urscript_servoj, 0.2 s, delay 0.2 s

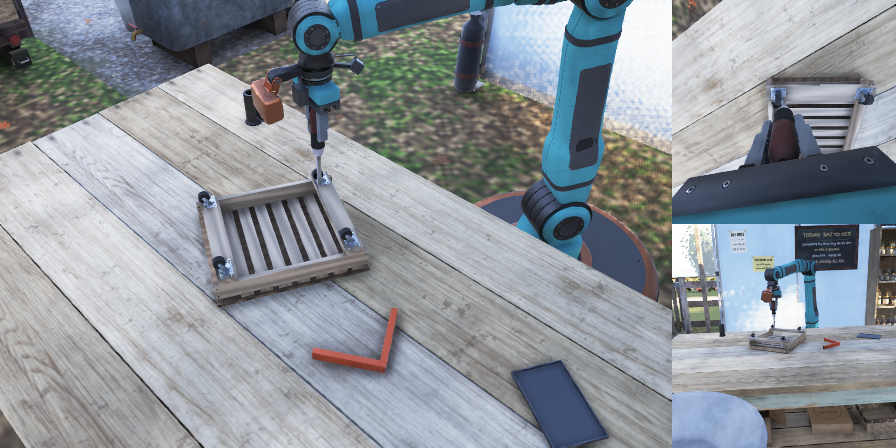R joints 35 1 98 0 81 -20, 559 -354 208, 0 0 -100, 27 96 0, 30. Base. Camera 1260 389 889, -52 -52 -68, -69 72 -1
servoj([0.6180, 0.0215, 1.7038, -0.0006, 1.4099, -0.3447])
rq_move(186)
set_base([0.000, 0.000, 0.0000])

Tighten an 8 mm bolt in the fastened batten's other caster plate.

servoj([0.6178, 0.0216, 1.7091, -0.0009, 1.4049, -0.3444])
rq_move(255)
set_base([0.000, 0.000, -0.0002])
